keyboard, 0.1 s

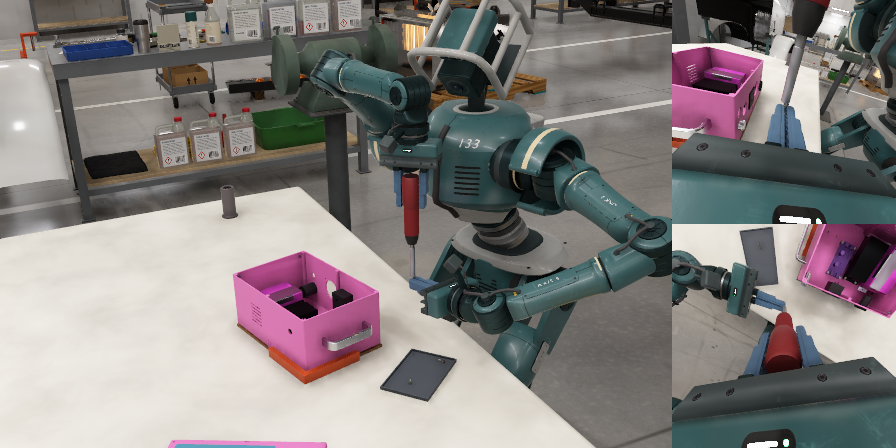R 120 527 1403, 0 100 -2, -94 0 35, 34. L 128 702 1395, -57 10 81, 82 1 58, 2. Base. Camera 833, -2 38 93, 100 5 0

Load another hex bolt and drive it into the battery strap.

R> f1 x34 L> x2
